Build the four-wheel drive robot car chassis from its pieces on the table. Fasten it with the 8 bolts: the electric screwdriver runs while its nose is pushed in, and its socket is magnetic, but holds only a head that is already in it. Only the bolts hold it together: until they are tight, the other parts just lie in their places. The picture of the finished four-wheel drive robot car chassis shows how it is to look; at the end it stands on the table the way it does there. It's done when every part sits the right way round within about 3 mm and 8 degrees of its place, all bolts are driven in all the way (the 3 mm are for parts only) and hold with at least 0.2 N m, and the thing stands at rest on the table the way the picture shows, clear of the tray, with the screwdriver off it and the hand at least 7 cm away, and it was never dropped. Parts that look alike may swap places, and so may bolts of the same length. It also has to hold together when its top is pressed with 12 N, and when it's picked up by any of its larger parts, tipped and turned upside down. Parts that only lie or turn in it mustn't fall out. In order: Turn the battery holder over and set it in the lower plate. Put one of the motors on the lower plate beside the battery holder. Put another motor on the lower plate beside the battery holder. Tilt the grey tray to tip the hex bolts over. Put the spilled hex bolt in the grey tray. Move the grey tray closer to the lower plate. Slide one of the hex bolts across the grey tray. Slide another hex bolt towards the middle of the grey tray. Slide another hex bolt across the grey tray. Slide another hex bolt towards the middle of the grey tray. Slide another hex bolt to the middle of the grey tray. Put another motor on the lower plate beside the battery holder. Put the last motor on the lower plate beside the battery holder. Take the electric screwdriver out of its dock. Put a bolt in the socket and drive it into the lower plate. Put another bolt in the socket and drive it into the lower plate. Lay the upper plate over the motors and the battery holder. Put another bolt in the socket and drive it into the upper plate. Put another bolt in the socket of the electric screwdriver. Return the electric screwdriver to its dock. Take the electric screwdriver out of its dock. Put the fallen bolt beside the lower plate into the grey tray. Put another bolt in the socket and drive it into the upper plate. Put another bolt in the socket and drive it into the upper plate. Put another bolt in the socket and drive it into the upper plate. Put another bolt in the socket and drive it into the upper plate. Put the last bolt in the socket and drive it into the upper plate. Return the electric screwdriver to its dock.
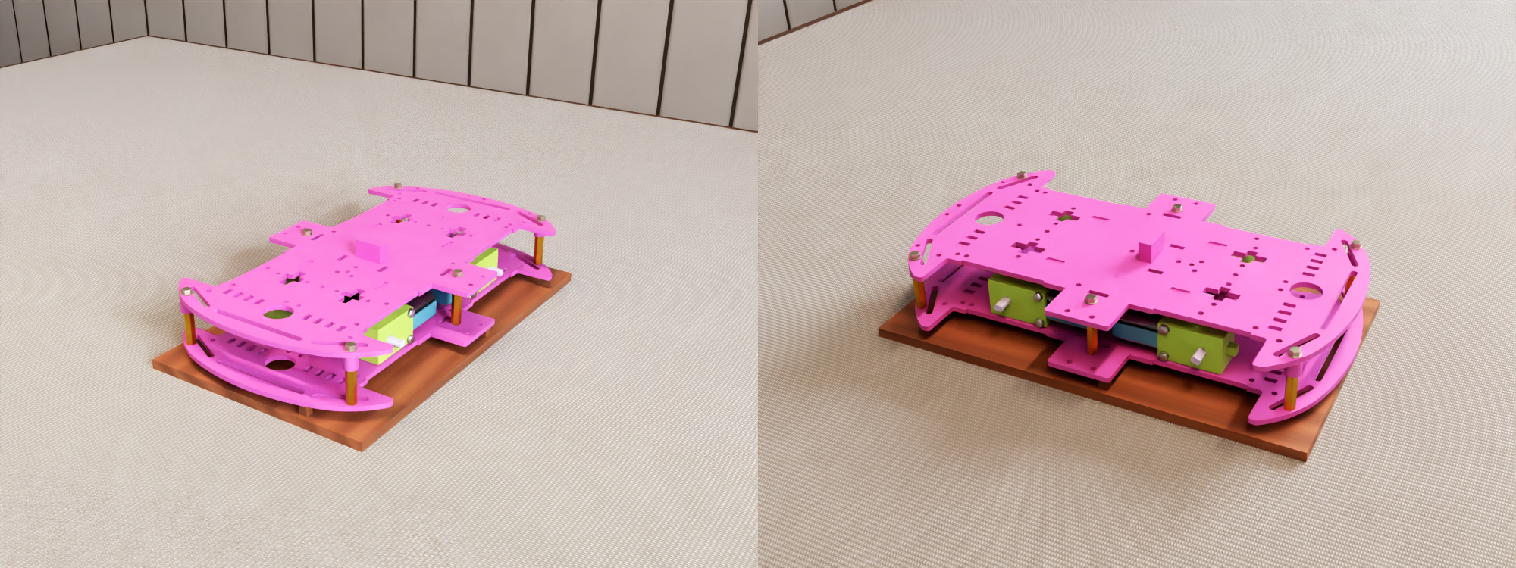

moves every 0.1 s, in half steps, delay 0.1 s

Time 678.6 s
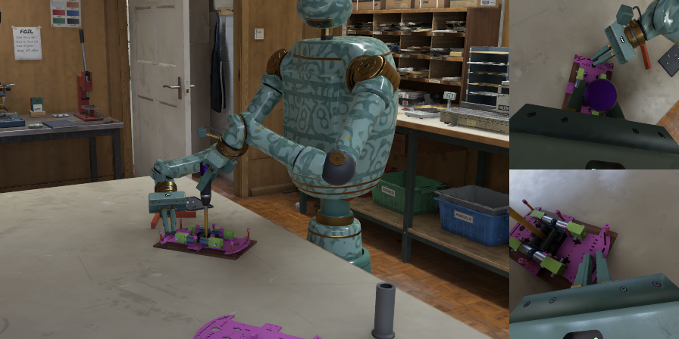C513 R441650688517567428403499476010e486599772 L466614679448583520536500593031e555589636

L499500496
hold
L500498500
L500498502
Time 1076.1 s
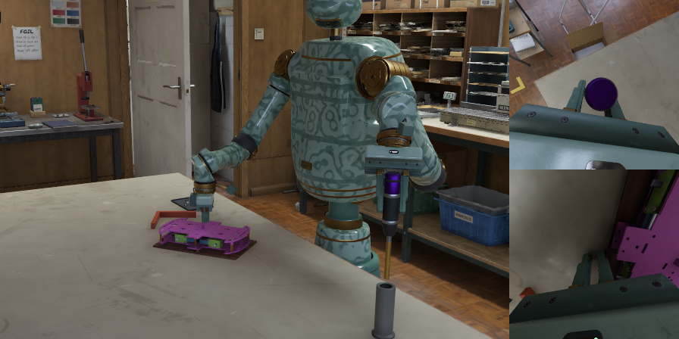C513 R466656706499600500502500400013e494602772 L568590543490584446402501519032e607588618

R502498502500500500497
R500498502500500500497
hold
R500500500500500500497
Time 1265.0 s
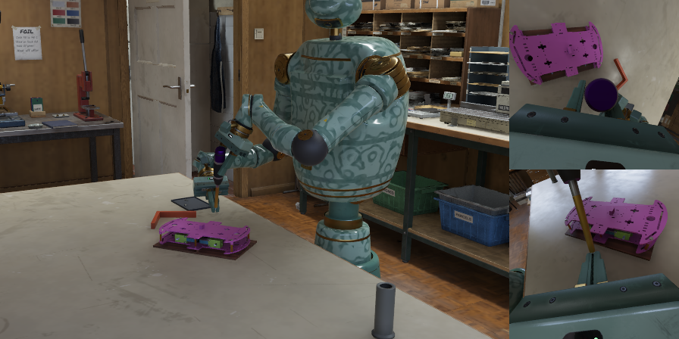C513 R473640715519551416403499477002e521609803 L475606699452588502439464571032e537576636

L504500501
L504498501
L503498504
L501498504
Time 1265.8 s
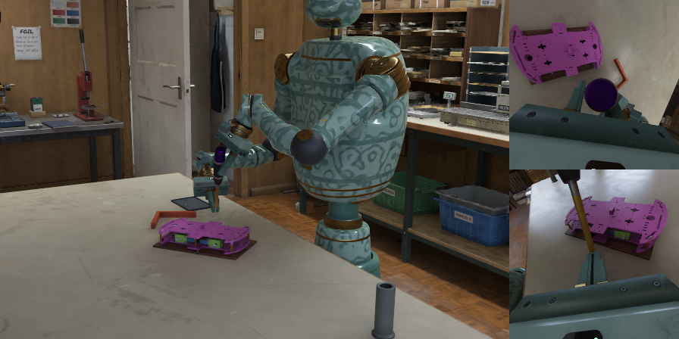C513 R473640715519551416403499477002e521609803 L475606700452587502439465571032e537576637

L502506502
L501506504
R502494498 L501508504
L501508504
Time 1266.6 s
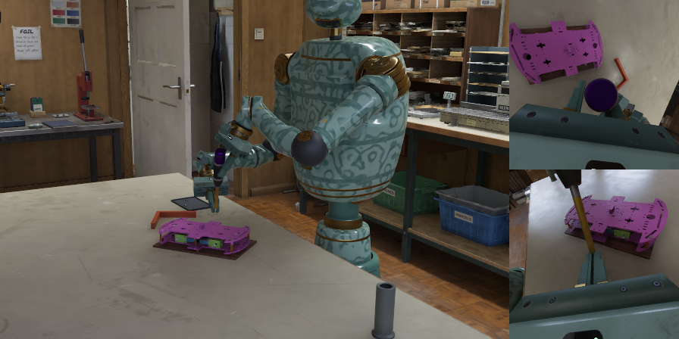C513 R473641716519552417403499477003e521609803 L475608700451587501439465571032e537577637

hold
hold
hold
hold
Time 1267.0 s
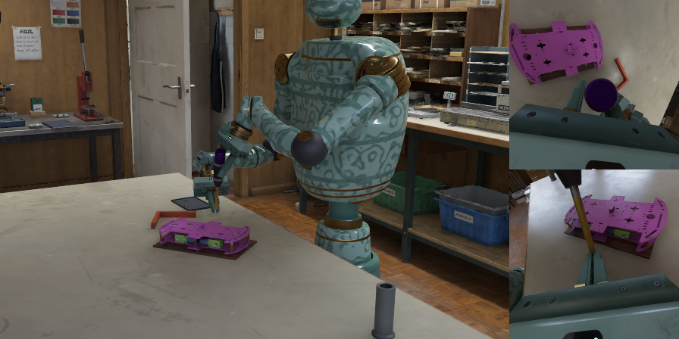C513 R473641716519552416403499477003e521609803 L475608700451587501439465571032e537577637

hold
hold
hold
hold
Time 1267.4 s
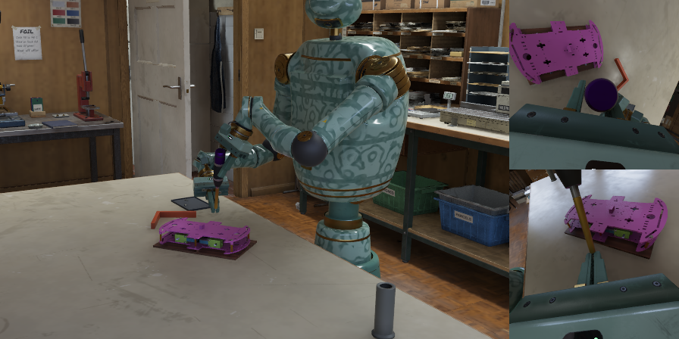C513 R473641716519552416403499477003e521609803 L475608700451587501439465571031e537577637

R501494496498500500514
R501494496498500500509 L502500502
L502496502
L501490496
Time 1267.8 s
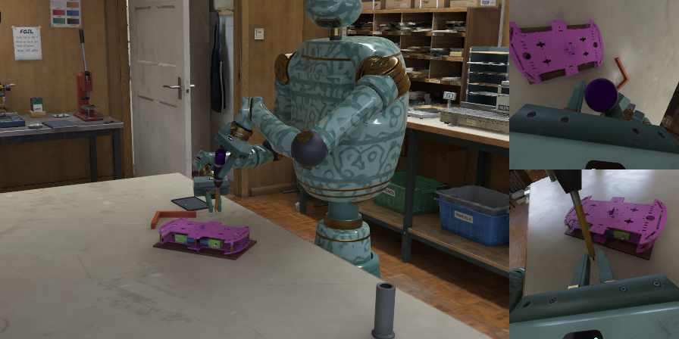C513 R473640715519551416403498477012e521609803 L475608700451587502439464570031e537577637

L501492496
L502494498
hold
hold
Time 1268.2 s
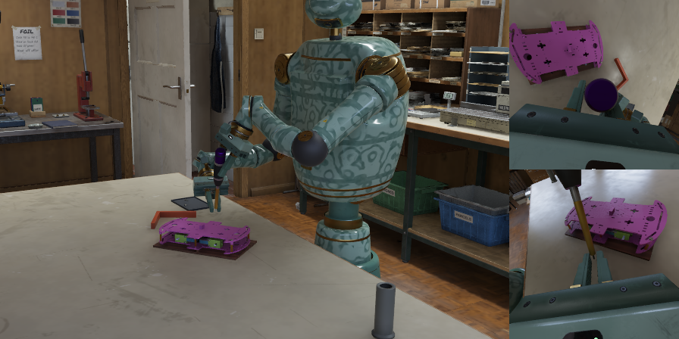C513 R473640715519551416403498477012e521609803 L475607700451587502439464571031e537576637

hold
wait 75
R501496504 L502494500
R495488519 L501478492500502500500
R489478532 L493464481498508502500
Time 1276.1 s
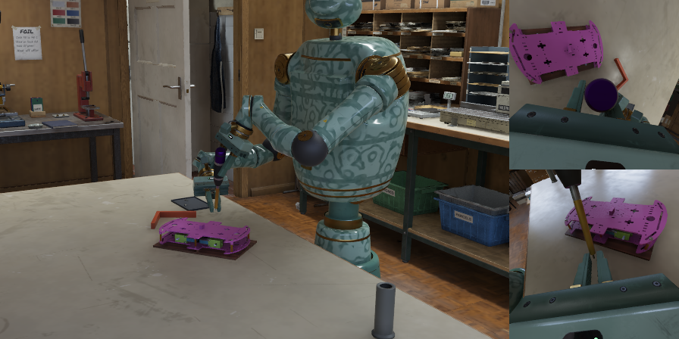C513 R473640716519551416403498477012e521609805 L475606699452587502439465571031e537575636

R479474523 L467466473490524503500
R470478503502498500500 L441476469483542505500
R461488468 L426484465479552507500
R458496436502500500503e452506439 L421484461477554510500
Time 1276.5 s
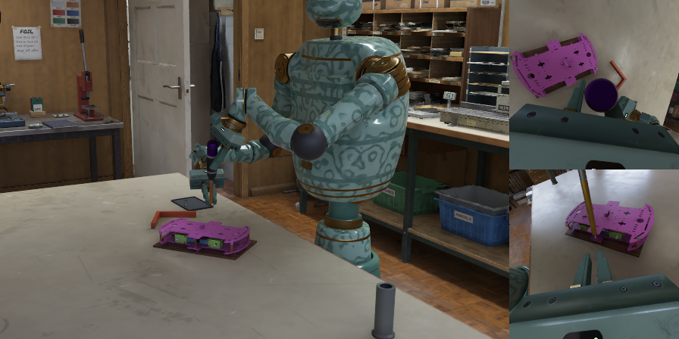C513 R467635719519552417403499477012e513607804 L466600693450587506459471586031e535570633

R460500421504500501500 L421484459477556510500
R459500419505500503495 L421486461477556510500
R456498422504500501500 L422486463477556510500
R454498422504500501500 L424488463477556508500
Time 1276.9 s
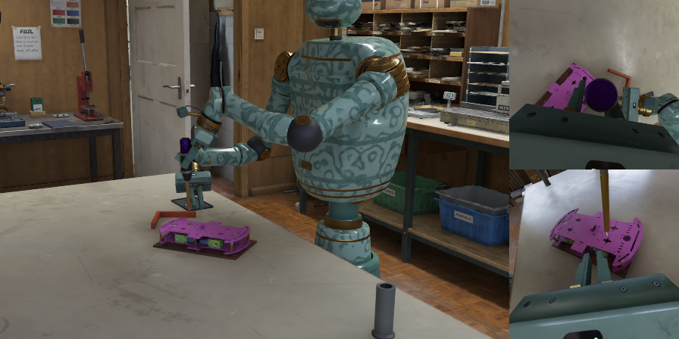C513 R457635701520554418403499476010e502606788 L448598684449585512500486599031e531564635

R458502425504500501500e459482419 L432496466481550507500
R466508438504500501500 L450510475485540506500
R480516461 L472522486491524505500
R491522483 L491528497496508503500
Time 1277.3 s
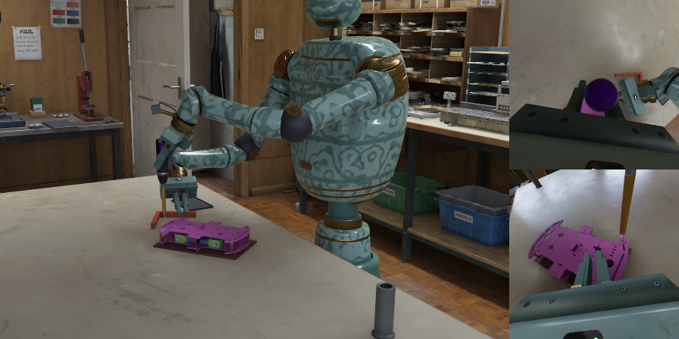C513 R448636687521556420403500475010e494602774 L434599677450585519535500594031e527561640

R499516496 L502520502
hold
hold
R502500500
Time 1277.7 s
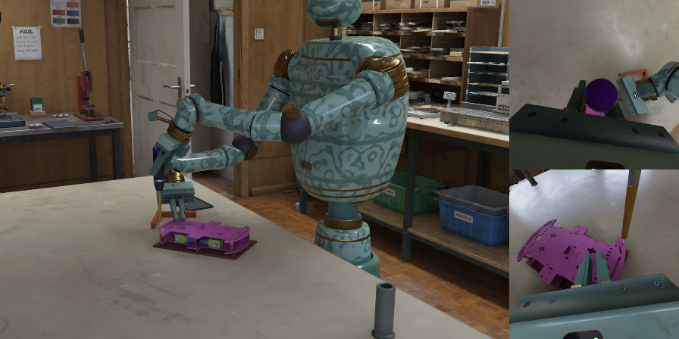C513 R448639685520556420403499475010e495602772 L434603677450585518536501593031e527563641

hold
hold
hold
hold
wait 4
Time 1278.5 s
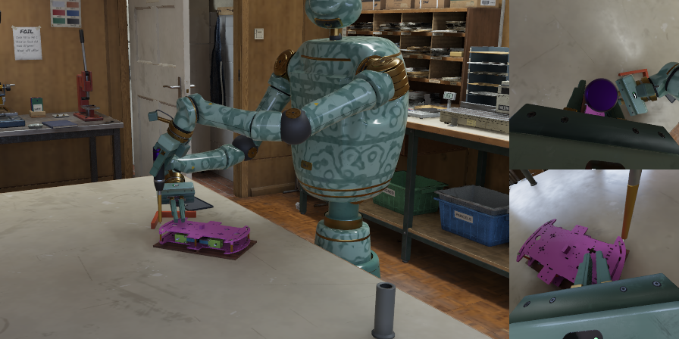C513 R448639685520556420403499475010e495602772 L434603677450585518536501593031e527563641

hold
hold
hold
hold
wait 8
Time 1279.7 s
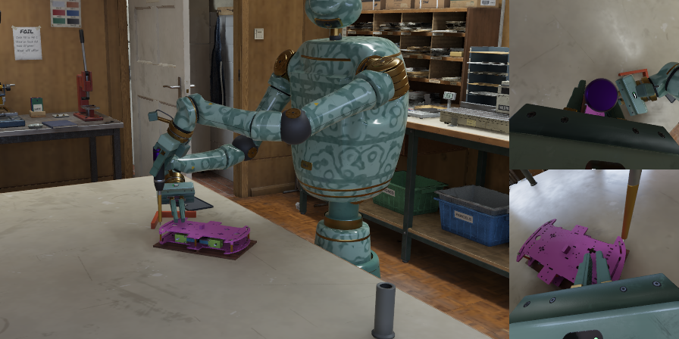C513 R448639685520556420403499475010e495602772 L434603677450585518536501593031e527563641

hold
hold
hold
hold
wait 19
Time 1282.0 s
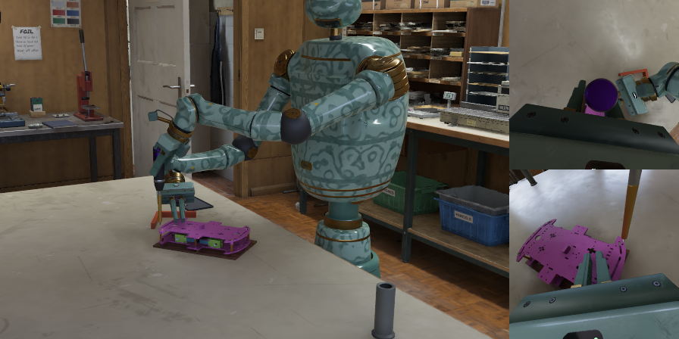C513 R448639685520556420403499475010e495602772 L434603677450585518536501593031e527563641

hold
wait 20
L502500500
R500502500 L502506500
R502506500500500502500 L502510500
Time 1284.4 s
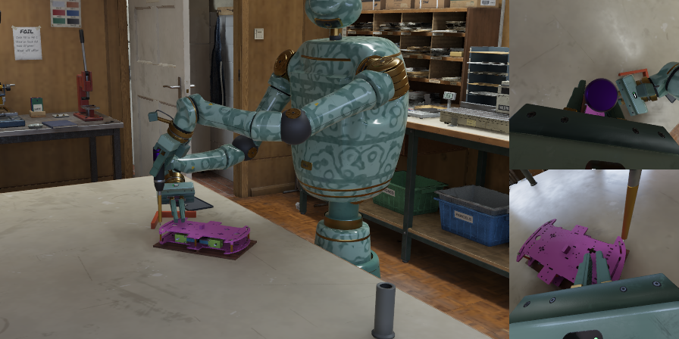C513 R448640685520556420403499475010e495602772 L434604676450585518536501593031e527563641

R502506500 L504510501
R502508502 L504508501
R502506502 L502504500
R502504500
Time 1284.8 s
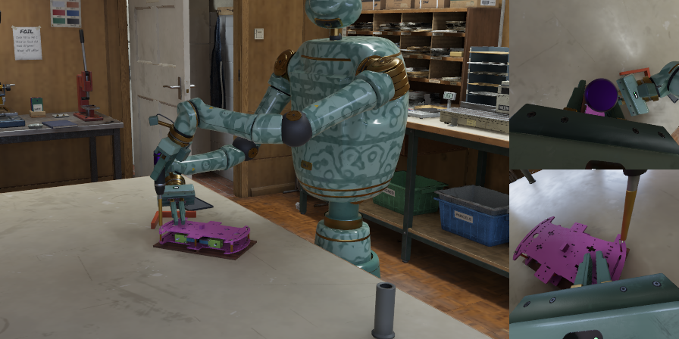C513 R448641685519557420403498475010e495603772 L434606676450585518536501593031e528564641

L500500502
R502504500500500500500
hold
hold
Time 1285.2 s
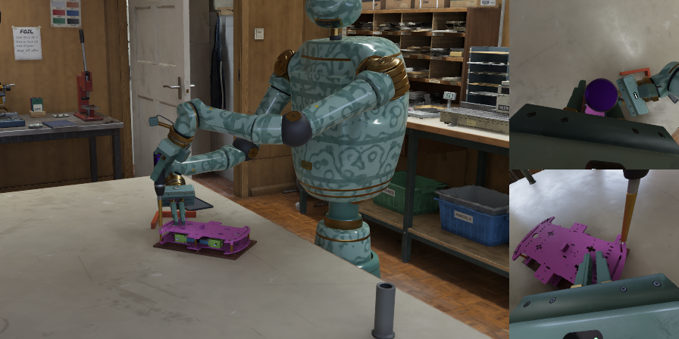C513 R448641685519556419403498475010e495603772 L434606677450585518536501593031e528565641

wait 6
L502500500
hold
hold
hold
R500504502
hold
hold
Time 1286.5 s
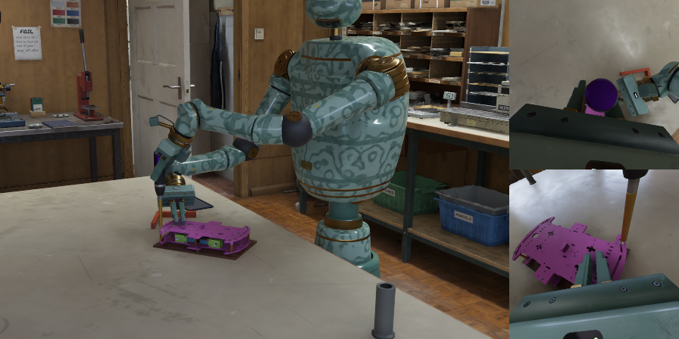C513 R448641685519556419403498475010e495603772 L434606677450584519536501593031e528565641

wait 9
L500502500
L500504498
hold
L499504496
L499504496
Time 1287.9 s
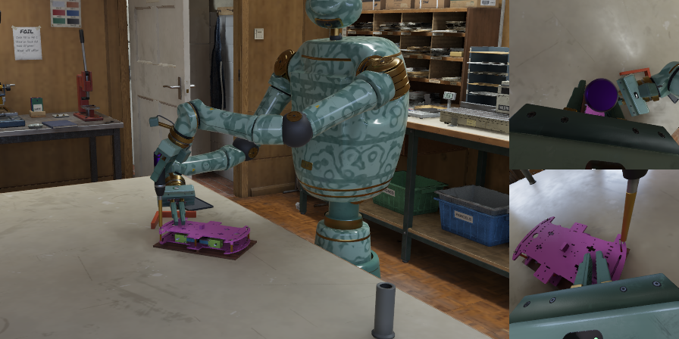C513 R448641685519556419403498475010e495603772 L434607676450584519536500593031e528565641

L499504496
L499504496
L499504496
L499504496
hold
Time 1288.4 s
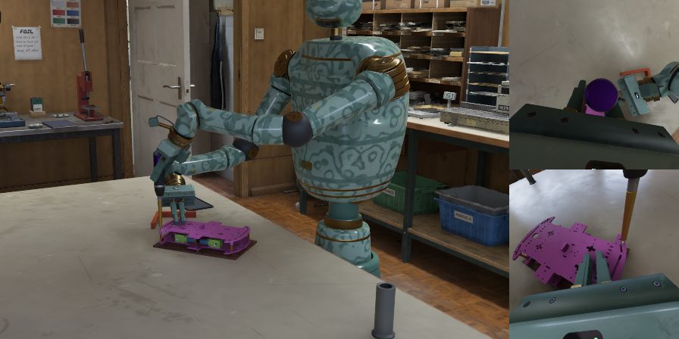C513 R448641685519556419403498475010e495603772 L434607676450584519536500593031e528565641

L498502500
L500498502
L500500502
L502502502
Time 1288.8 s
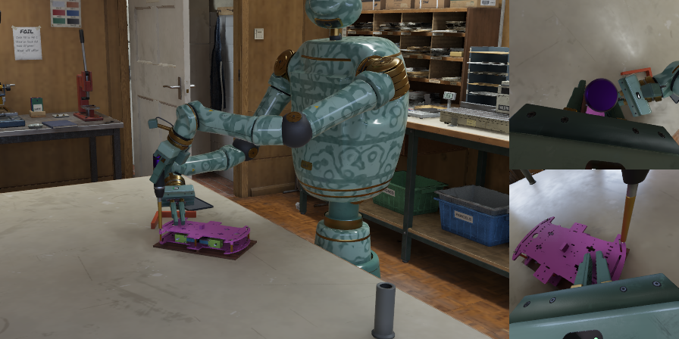C513 R448641685519556419403498475010e495603772 L434608676450585519536501593031e528565641

L502504502
L503506504
L501508504
L500508502
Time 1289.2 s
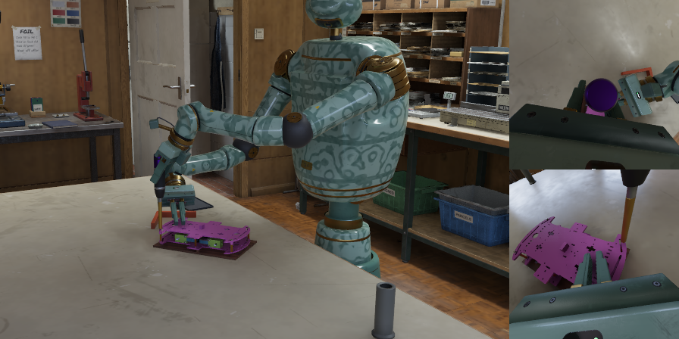C513 R448641685519556419403498475010e495602772 L434608676450584518536502593031e528566641

L502506500
L502504498
hold
L500506498
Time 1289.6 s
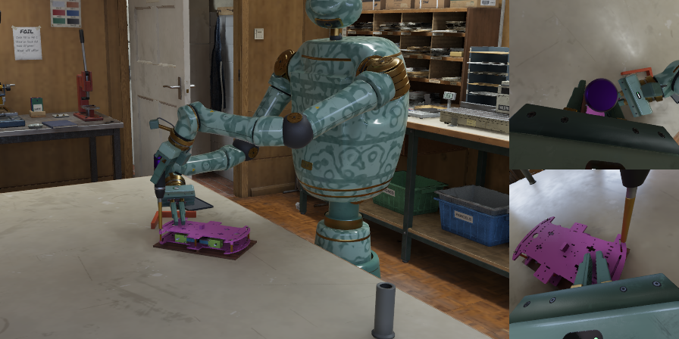C513 R448641685519556419403498475010e495603772 L434608676449584518536501593031e528566641

L499506496
hold
L499504496
L500504498
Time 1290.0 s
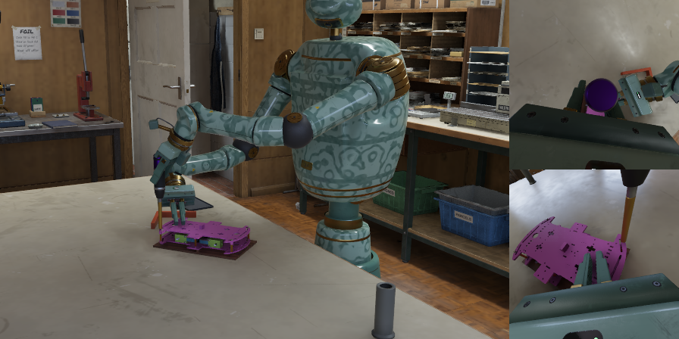C513 R448641685519556419403498475010e495603772 L434608676450584519536500593031e528566641

L500506500
L500506502
hold
hold
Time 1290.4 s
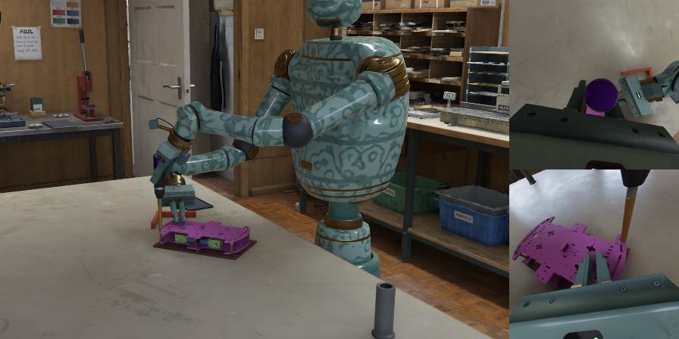C513 R448641685519556419403498475010e495603772 L434608676450584519536501593031e528566641

hold
hold
hold
Le507544531
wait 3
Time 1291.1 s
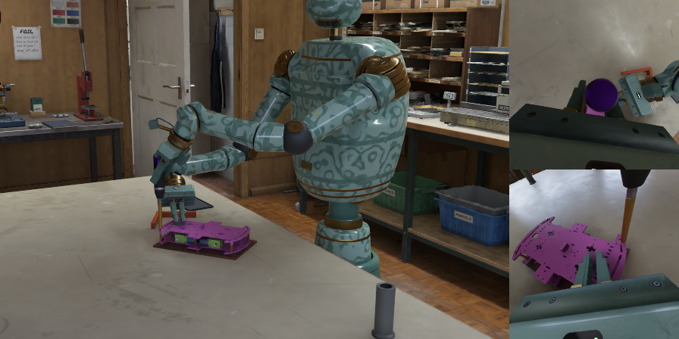C513 R448641685519556419403498475010e495603772 L434608676450584518536501593031e529571645

hold
L500510500
L500512500
L500512500
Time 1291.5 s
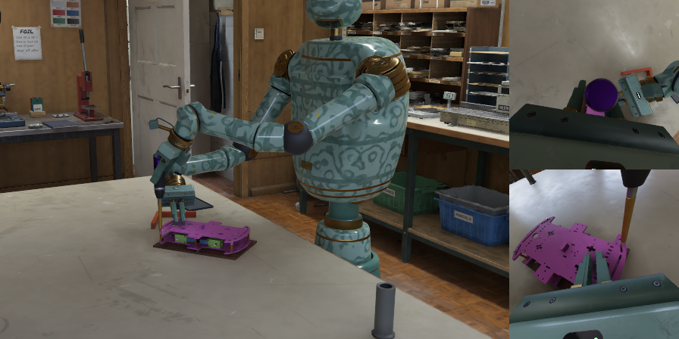C513 R448641685519556419403498475010e495603772 L434609676450584518536501593031e529571645

L500512500
L500512500
L500514498
hold
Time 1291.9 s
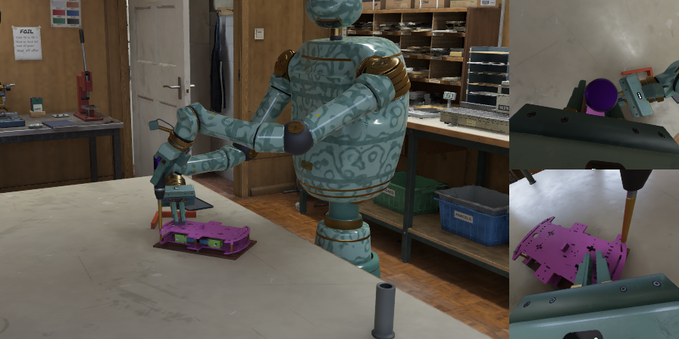C513 R448641685519556419403498475010e495603772 L434609676450584519536501593031e529571645

L500514500
L500514500
L500516500
hold
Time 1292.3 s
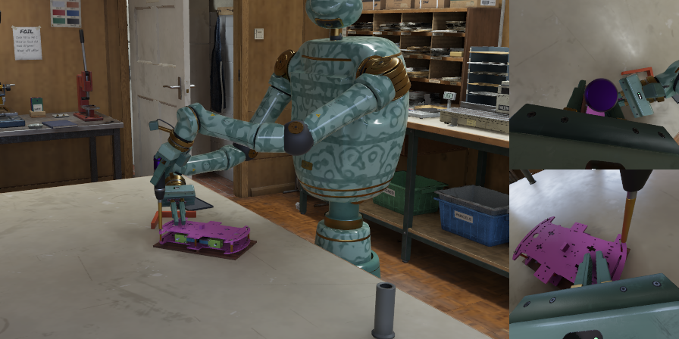C513 R448641685519556419403498475010e495603772 L434609676450584518536501593031e529571645

hold
hold
hold
hold
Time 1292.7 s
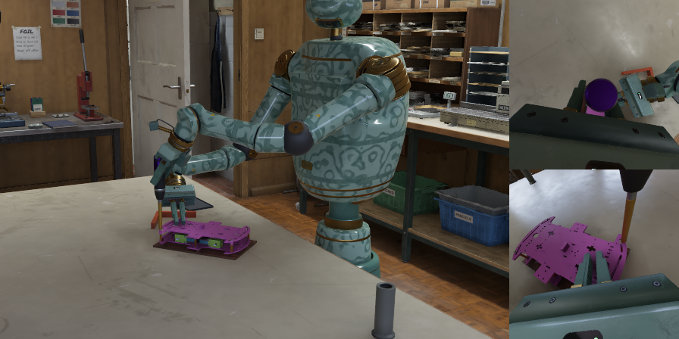C513 R448641685519556419403498475010e495603772 L434609676450584518536501593031e529571645

hold
L500516498
hold
hold
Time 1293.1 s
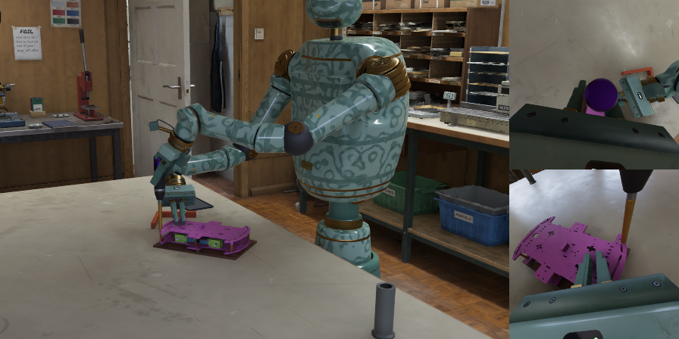C513 R448641685519556419403498475010e495603772 L434609676450584519536501593031e529571645

hold
hold
hold
L500516500
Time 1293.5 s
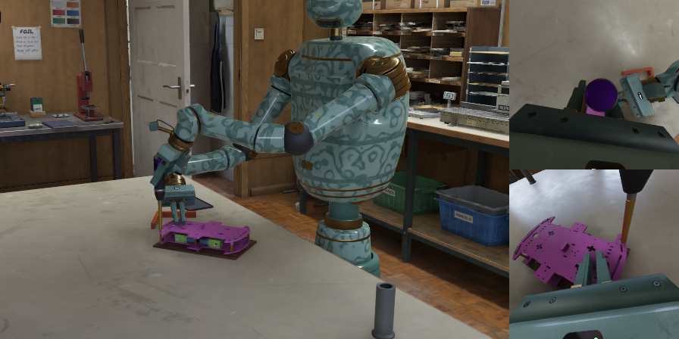C513 R448641685519556419403498475010e495603772 L434610676450584519536501593031e529571645

hold
hold
hold
hold
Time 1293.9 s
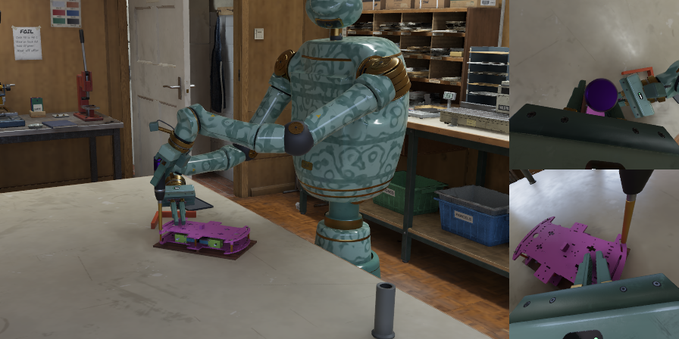C513 R448641685519556419403498475010e495603772 L434610676450584518536501593031e529572645

hold
Le504526526
hold
hold
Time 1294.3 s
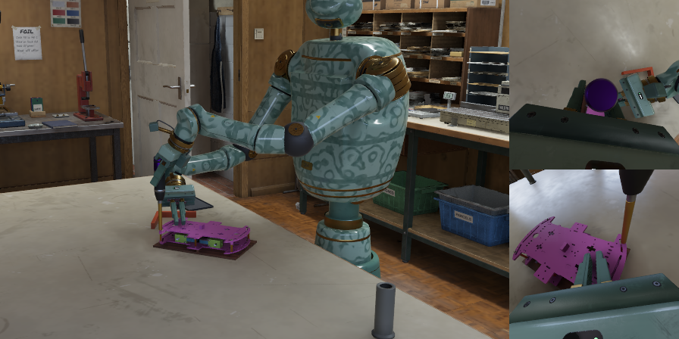C513 R448641686519556419403498475010e495603772 L434610676449584518535501594031e529574648

hold
hold
L500514498
L500516498
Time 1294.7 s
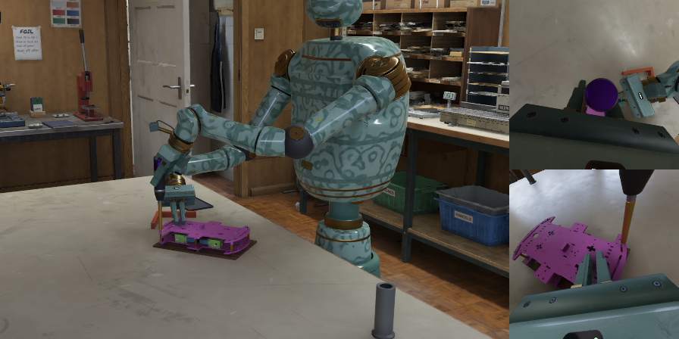C513 R448641686519556420403498475010e495603772 L434610676449584519536501593031e529574648

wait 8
L500514498
hold
hold
Le502512512
hold
hold
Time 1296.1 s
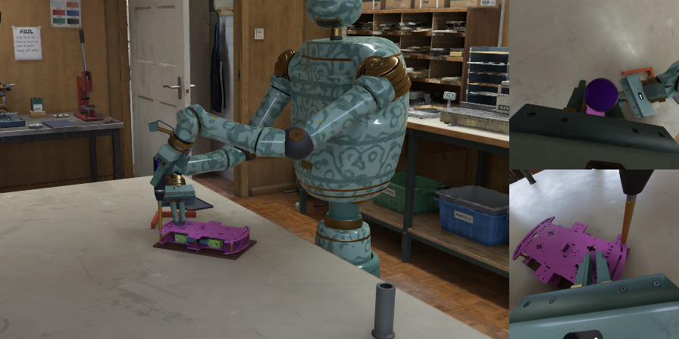C513 R448641685519556419403498475010e495603772 L434610676450584519536501593031e529575650

hold
hold
L502512500
L502508500
